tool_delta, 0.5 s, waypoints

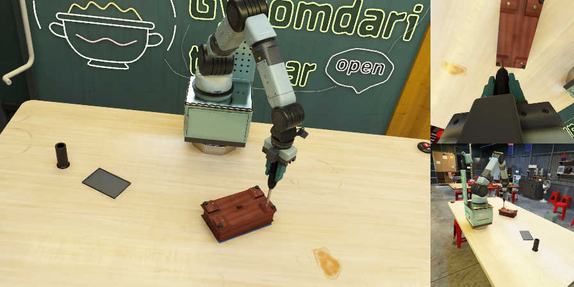R 274 936 1073, 0 100 0, -71 0 71, 29. Camera 1917, 6 61 79, 100 -9 0

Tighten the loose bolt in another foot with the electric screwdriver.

R500500506500500500471
